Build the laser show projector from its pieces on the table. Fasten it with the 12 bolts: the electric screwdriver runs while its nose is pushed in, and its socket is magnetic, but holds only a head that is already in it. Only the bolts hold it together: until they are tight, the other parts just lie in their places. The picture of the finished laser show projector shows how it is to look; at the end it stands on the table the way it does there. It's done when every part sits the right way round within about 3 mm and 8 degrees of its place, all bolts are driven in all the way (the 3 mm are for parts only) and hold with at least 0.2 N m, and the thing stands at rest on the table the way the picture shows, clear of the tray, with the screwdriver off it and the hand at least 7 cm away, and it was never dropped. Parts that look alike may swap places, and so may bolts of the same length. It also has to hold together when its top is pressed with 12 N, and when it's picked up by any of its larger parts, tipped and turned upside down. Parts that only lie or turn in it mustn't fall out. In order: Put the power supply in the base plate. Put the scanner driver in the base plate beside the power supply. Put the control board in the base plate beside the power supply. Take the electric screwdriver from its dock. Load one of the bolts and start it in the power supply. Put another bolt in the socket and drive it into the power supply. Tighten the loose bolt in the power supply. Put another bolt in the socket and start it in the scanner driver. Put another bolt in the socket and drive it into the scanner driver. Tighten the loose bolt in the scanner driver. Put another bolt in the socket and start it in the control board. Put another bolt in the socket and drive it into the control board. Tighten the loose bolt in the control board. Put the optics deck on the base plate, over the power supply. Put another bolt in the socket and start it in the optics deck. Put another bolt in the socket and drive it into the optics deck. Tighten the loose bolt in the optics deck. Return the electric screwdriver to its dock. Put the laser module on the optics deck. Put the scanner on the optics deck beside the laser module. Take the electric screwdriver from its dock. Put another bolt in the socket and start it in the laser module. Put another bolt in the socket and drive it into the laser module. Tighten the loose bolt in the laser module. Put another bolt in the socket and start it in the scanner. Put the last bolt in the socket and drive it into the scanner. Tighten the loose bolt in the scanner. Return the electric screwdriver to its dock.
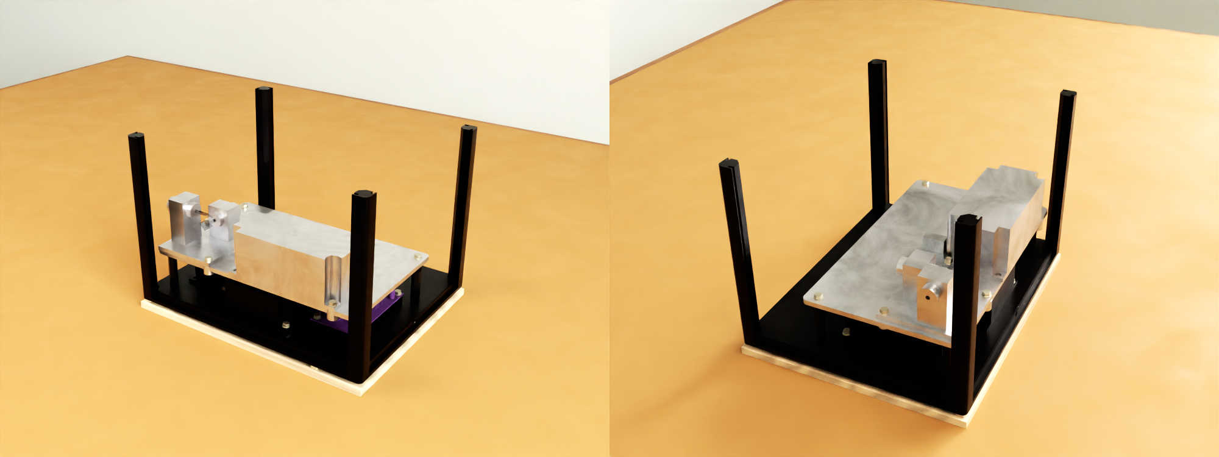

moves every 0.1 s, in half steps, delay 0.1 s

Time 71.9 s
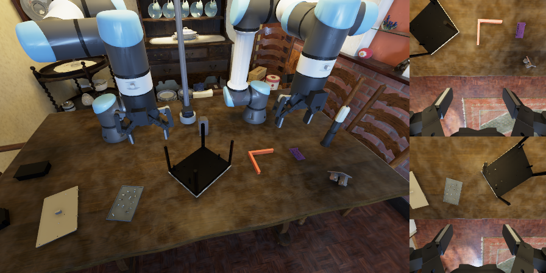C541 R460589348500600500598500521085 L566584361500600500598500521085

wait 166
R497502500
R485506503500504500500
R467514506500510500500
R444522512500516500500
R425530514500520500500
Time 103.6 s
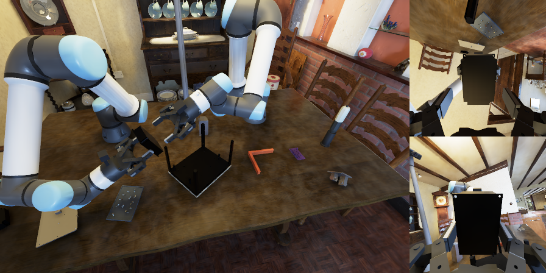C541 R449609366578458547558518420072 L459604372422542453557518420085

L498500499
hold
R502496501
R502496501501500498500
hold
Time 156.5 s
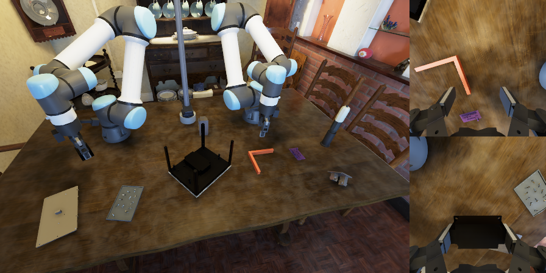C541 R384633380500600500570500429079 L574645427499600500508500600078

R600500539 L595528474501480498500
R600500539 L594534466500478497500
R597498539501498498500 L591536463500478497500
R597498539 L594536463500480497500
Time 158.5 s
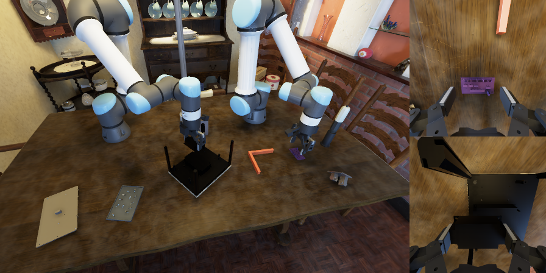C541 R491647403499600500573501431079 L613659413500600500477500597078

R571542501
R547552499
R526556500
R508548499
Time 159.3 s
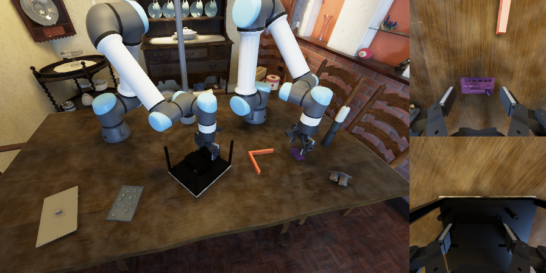C541 R502663403500600500573500431079 L613659413499600500477500597078

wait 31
R500500497
R500502497
R498504499499500502500
R500504500
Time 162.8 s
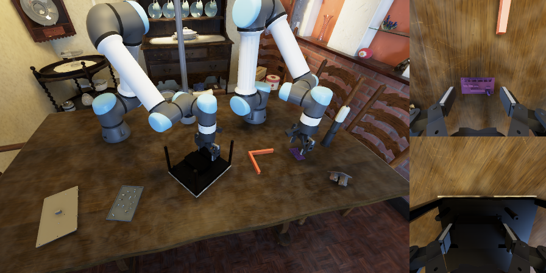C541 R502663403500600500573500431079 L613659413499600500477500597078

R500504500
R500504500
R500504500
R500506500
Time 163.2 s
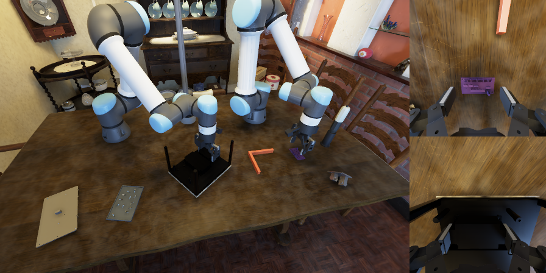C541 R502664403500600500573500431079 L613659413499600500477500597078

R500506500
R500506500
R500506500
R498508499
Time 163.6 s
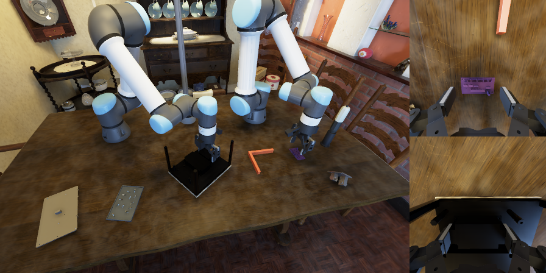C541 R502665403500600500573500431079 L613659413499600500477500597078

R498508499500496503500
R498506499502492501500
R498506499500492500500
hold
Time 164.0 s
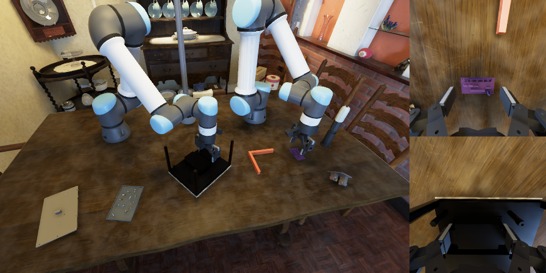C541 R502666403500600500574500432080 L613659413499600500477500597078

R498504499499502502500
R498504499500512500500
R498504499500512500500
hold
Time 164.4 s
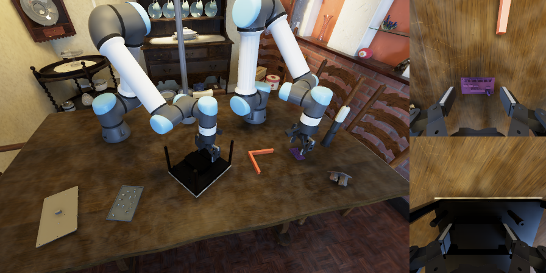C541 R502666403500600500572500430080 L613659413499600500477500597078

hold
hold
hold
hold
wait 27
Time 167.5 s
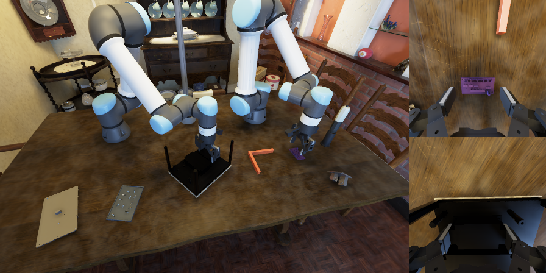C541 R502666403500600500571500430080 L613659413499600500477500597078

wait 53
R500504500500498500500
R500504500500496500500
hold
R500504500500498500514
hold
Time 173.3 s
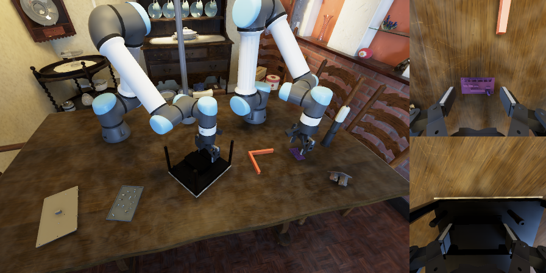C541 R502666403500600500572500431080 L613659413499600500477500597078

hold
hold
R500498500 L498502499
R500492500 L497508500
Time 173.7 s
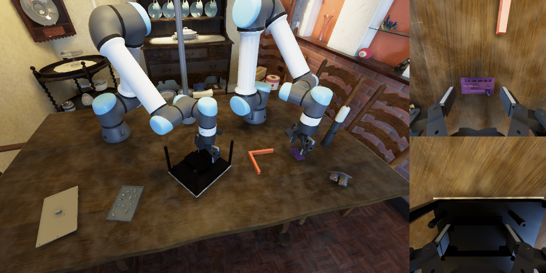C541 R502666403500600500572500431085 L613659413499600500477500597078

R500482500 L499518502501500498500
R502468501 L500530500
R502460501 L498534499500500497500
R500454500 L499530502
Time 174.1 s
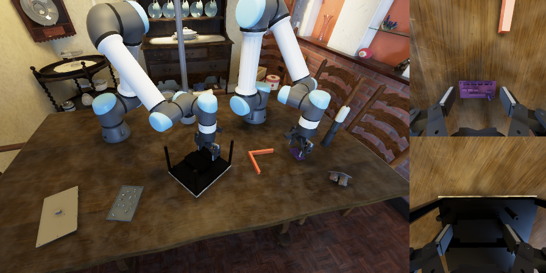C541 R502660403500600499572500431085 L613665413501600501477500597078

R500458500 L500522500
R500466500 L500514500
R500480500 L500508500
L500504500
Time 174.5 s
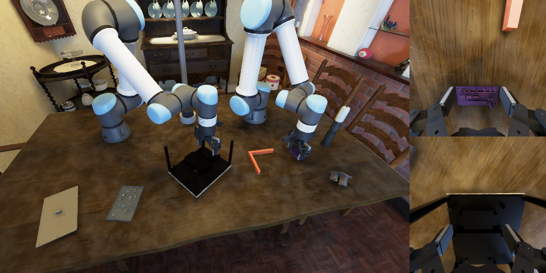C541 R502653403500600499572500431085 L613668413501600500477500597078

R500498500 L500504500
hold
hold
L500500500500500500460
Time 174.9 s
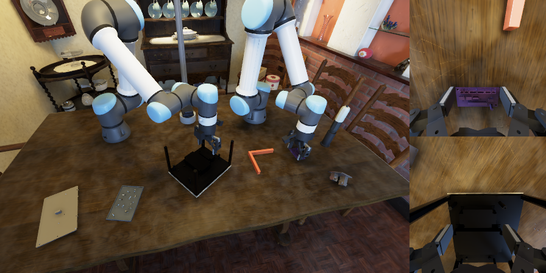C541 R502653403500600500572500431085 L613669413501600500477500597078

L500500500500500500460
L500500500500500500460
L500500500500500500490
L500500500500500500490
L500494500500500500490
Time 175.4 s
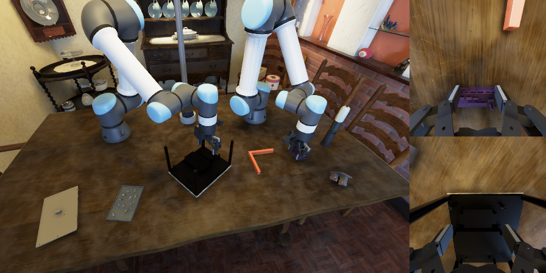C541 R502653403500600500572500431085 L613669413501600500477500597061

L500484500
L500466500
L500450500
L501448498
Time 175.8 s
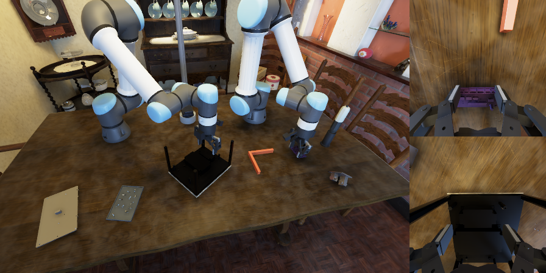C541 R502653403500600500572500431085 L613662413501600500477501597061

L501458498
L500476500
hold
hold
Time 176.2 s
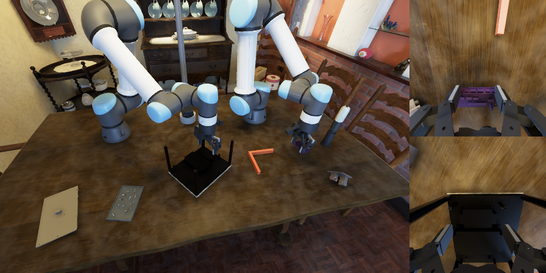C541 R502653403500600500572500431085 L613656413501600500477500597061

hold
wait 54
R497496497500498500460 L498500499500502500500
R492488488500494500460 L492498491500506500500
R482474478500490500460 L481494482500512500500
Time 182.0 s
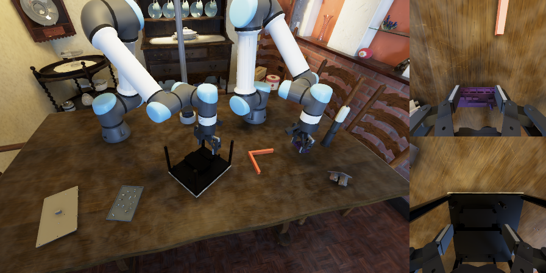C541 R501652402500600500574500433056 L612656412501600500479500598061

R466454462500484500460 L465492470502522501500
R455440451500480500464 L456492459500530500500
R450434444500476503500 L450490454500534500500
R450430441500474503500 L448488453499536502500
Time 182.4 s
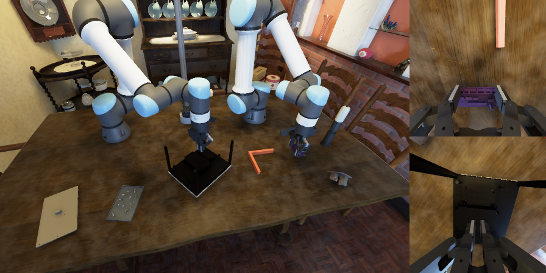C541 R492640393500600500583500444009 L603654404502600501500499600061

R448430440502474501500 L446488452500536503500
R443434436502474501500 L448488450500538503500
R440448434499474502500 L449488451499536502500
R437464429499472502500 L446488452499536502500
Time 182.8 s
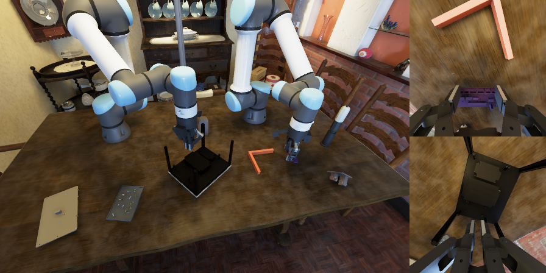C541 R480626379500600500592500461009 L592652393501600501527499596061

R434482426500474503500 L446490452499536502500
R429494420500474503500 L446490452500538500500
R428498417499474502500 L444490458500538500500
R430502418499472502500 L440492462500536503500
